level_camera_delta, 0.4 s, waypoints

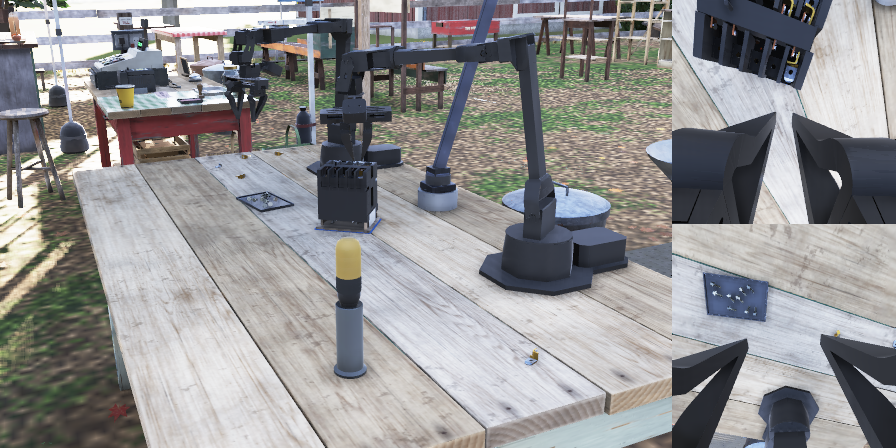R -247 313 1887, -3 100 -2, -69 -1 72, 66. L 39 339 1493, 3 100 7, 100 -3 -5, 14. Camera 525, -1 31 95, 100 2 0

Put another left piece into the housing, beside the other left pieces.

R500500500 L488514388498451499505
